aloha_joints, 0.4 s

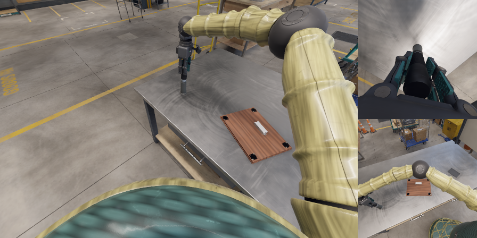R joints 109 1 57 59 125 73 -28, 910 132 181, 1 2 -100, -97 26 0, 34. Torso joints 579. Camera 126 14 663, 63 12 -77, 19 -98 0
[1.908, 0.011, 0.991, 1.021, 2.188, 1.283, -0.490, 0.31, 0.579]

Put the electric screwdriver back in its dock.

[1.906, 0.007, 0.989, 1.017, 2.189, 1.291, -0.491, 0.22, 0.579]
